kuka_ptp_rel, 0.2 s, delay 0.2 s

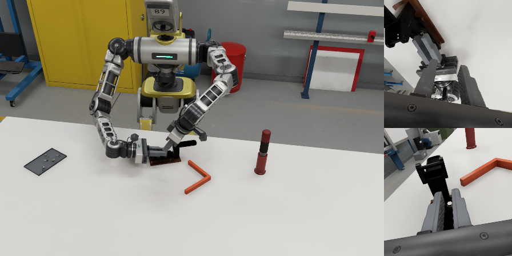R joints 43 16 -42 61 -63 75 -88, 486 23 54, -18 97 -17, 98 18 0, 13. L joints 97 14 -104 46 -47 82 95, 560 50 148, -19 -46 -87, 93 -37 0, 32. Torso joints 322. Base. Camera 1684 150 1055, -81 -1 -59, -3 100 2

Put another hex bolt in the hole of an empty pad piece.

R: PTP_REL {A1 1.67, A2 3.93, A3 -0.85, A4 2.82, A5 -1.24, A6 1.33, A7 4.03}
